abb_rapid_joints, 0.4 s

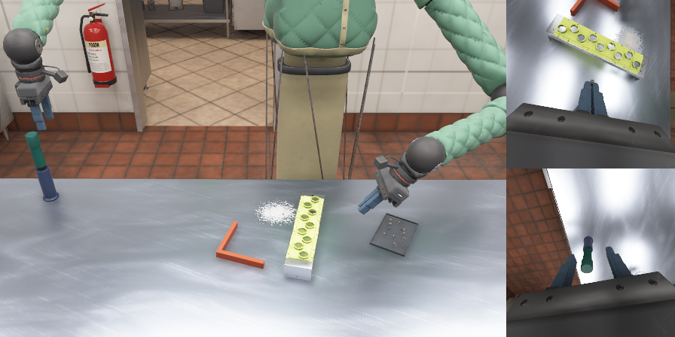R joints 65 99 -83 100 -89 70 -93, 508 -812 284, 1 1 -100, 100 7 1, 55. L joints 34 38 -54 104 74 -65 136, 682 53 120, 1 -62 -79, -100 0 -1, 2. Torso joints 841. Base. Camera 1617 -223 877, -83 -1 -56, -1 100 0
T_ROB_R: MoveAbsJ [64.7,99.3,-83.2,100.3,-88.8,70.5,-92.9], vmax, fine, tool0;
T_ROB_R: g_MoveTo 55.1;
T_ROB_L: MoveAbsJ [33.7,38.0,-53.9,104.3,73.9,-65.2,135.8], vmax, fine, tool0;
T_ROB_L: g_MoveTo 1.7;
Set_torso [841.2];
Set_base [0.0,0.0,0.0];

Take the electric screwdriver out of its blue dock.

T_ROB_R: MoveAbsJ [68.8,100.0,-89.7,94.6,-87.8,68.5,-95.9], vmax, fine, tool0;
T_ROB_R: g_MoveTo 60.1;
T_ROB_L: MoveAbsJ [33.6,37.9,-54.1,104.0,73.9,-64.9,135.6], vmax, fine, tool0;
T_ROB_L: g_MoveTo 0.5;
Set_torso [845.2];
